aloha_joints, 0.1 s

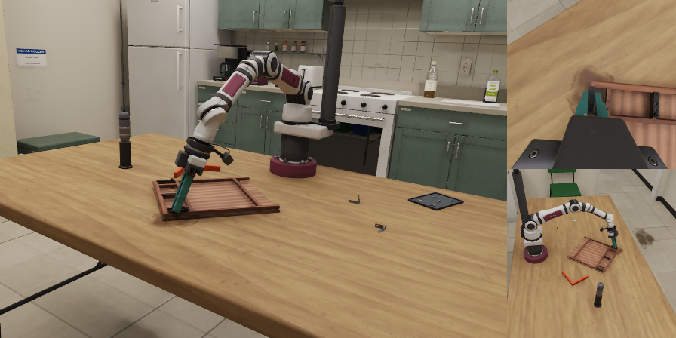R joints -4 66 55 -33 52 41, 606 -12 37, 27 -21 -94, -63 -78 0, 11. Camera 1334 661 406, -82 -51 -26, -54 84 5
[-0.073, 1.151, 0.968, -0.569, 0.916, 0.720, 0.13]

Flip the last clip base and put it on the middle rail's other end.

[-0.073, 1.157, 0.968, -0.569, 0.910, 0.725, 0.02]
